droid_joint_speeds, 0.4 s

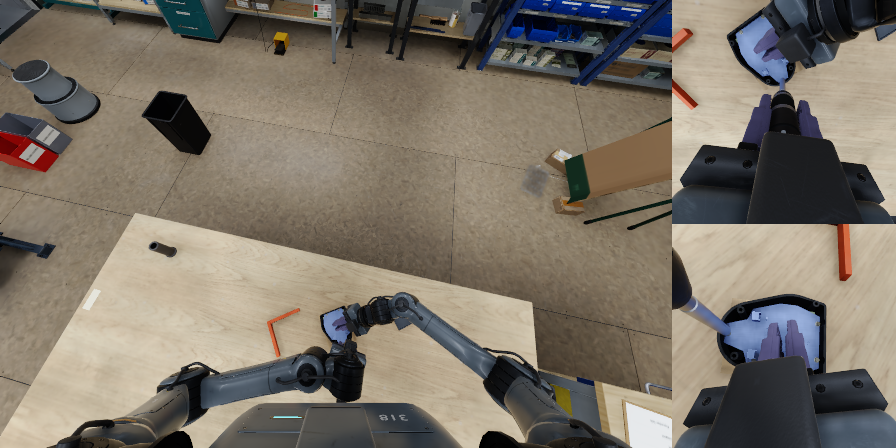R joints 1 28 -54 85 -50 -13 -33, 167 -7 56, -23 68 -69, 81 53 25, 10. L joints -1 20 -78 119 -22 -97 81, 107 -30 195, 11 -4 -99, -33 -94 0, 31. Torso joints 622. Base. Head 0 69. Camera 216 0 970, 36 0 -93, 0 -100 0

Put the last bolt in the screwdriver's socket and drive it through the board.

[0.01, -0.01, -0.01, -0.04, 0.01, 0.01, -0.02, 0.90, 0.03, 0.01, -0.03, -0.04, 0.00, 0.05, 0.03, 1.00, 0.000, 0.000, 0.000, 0.000, 0.00, 0.00]
